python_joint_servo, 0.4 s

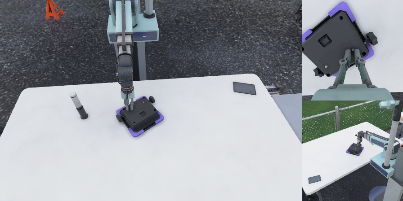R joints 0 80 45 45 -1 -66 0, 642 -4 93, 22 -1 -97, 0 -100 1, 12. Torso joints 685. Base. Camera 1258 71 949, -61 5 -79, 9 100 0
arm.servo_j([0.001, 1.388, 0.045, 0.045, -0.014, -1.159, 0.006])
arm.gripper.move(0.012)
torso.move(0.685)
base.move(0.000, 0.000, 0.000)

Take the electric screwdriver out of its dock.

arm.servo_j([0.008, 1.437, 0.040, 0.040, -0.011, -1.186, 0.002])
